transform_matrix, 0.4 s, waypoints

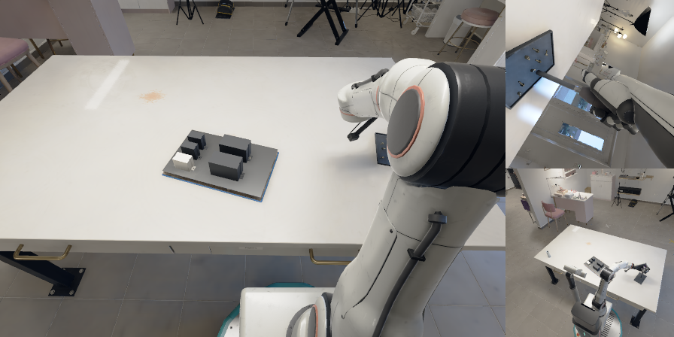R 555 -375 156, -37 -89 -25, 92 -39 3, 0, tips 93 135 113, 30 50 104, 8 47 83, -16 49 84, -40 55 68. Base. Head 0 50. Camera 18 156 592, 64 0 -77, 0 -100 0
matrix: 0.120 0.922 -0.367 0.555 0.224 -0.386 -0.895 -0.375 -0.967 0.025 -0.253 0.156; gripper: 0.000; thumb: 0.093 0.135 0.113; index: 0.030 0.050 0.104; middle: 0.008 0.047 0.083; ring: -0.016 0.049 0.084; little: -0.040 0.055 0.068
base: 0.000 0.000 0.000
head: 0.000 0.874

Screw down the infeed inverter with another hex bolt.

matrix: 0.123 0.922 -0.367 0.556 0.230 -0.386 -0.893 -0.374 -0.965 0.026 -0.260 0.150; thumb: 0.091 0.136 0.114; index: 0.030 0.050 0.099; middle: 0.008 0.049 0.081; ring: -0.017 0.051 0.081; little: -0.040 0.055 0.069
